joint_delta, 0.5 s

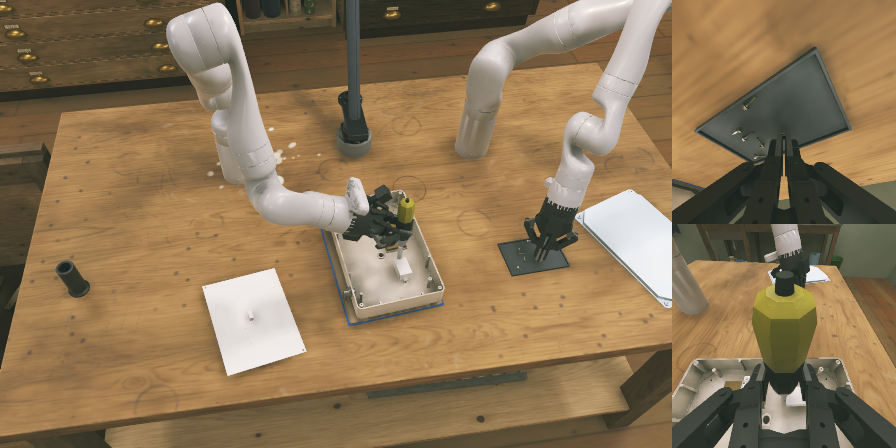R joints 4 41 -13 115 -80 51 -29, 430 26 162, -7 86 -51, 100 9 1, 32. L joints -49 45 -43 129 83 13 149, 456 382 34, 29 -18 -94, 52 85 0, 2. Camera 1148 -214 1131, -61 8 -79, 14 99 0

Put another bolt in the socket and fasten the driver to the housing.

R502503502498503498494492 L511500513501525493474498
